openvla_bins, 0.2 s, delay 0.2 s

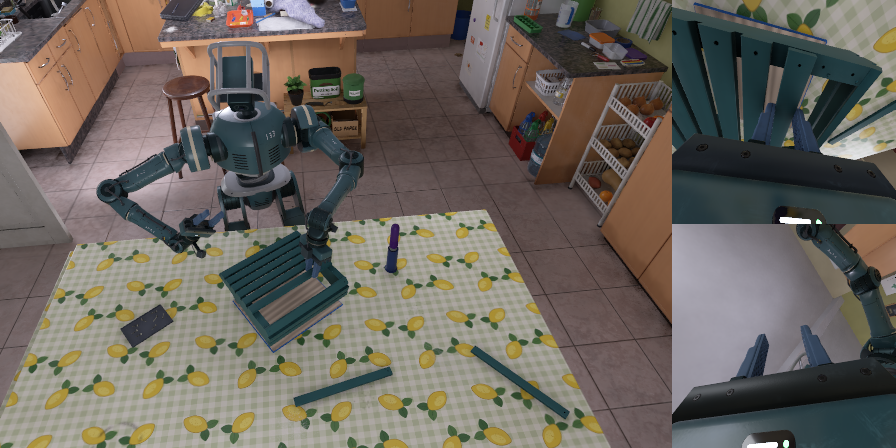R -407 -31 1451, 71 -47 -52, 63 9 77, 46. L -78 152 1429, -15 80 59, 63 53 -57, 25. Base. Camera 1283, -2 -72 -70

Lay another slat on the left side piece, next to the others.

128 128 128 128 128 128 107 128 128 128 128 128 128 93 128 128 128
